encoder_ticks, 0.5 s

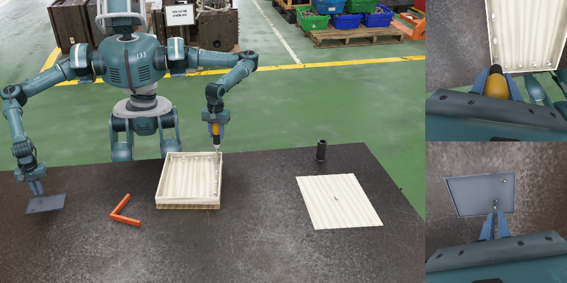R joints 68 60 -89 82 -99 71 8, 477 -394 47, 0 -1 -100, 26 -96 1, 10. L joints 73 81 -77 120 -95 87 14, 367 359 184, 2 -1 -100, -41 -91 0, 36. Torso joints 406. Base. Camera 1708 281 1035, -84 4 -55, 7 100 -4
2820,2730,1039,2982,919,2855,2144,10,2878,2969,1170,3409,973,3033,2207,36,406,0,0,2048

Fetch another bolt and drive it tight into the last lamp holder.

2820,2730,1039,2981,919,2855,2143,10,2878,2972,1171,3406,973,3035,2202,0,406,0,0,2048
